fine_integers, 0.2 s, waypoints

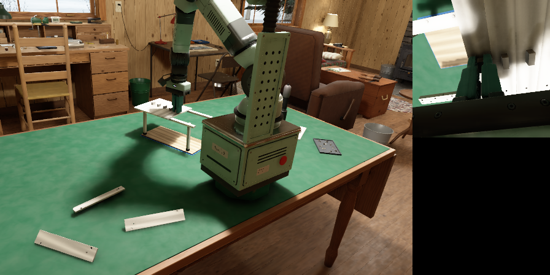R 414 12 909, 0 0 -100, 94 33 0, 9. Camera -661 738 1392, 69 -58 -42, -61 -79 8
41391,1238,90855,-18161,-25609,9,904

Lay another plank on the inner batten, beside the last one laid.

41387,1247,90573,-18192,-25600,17,1883
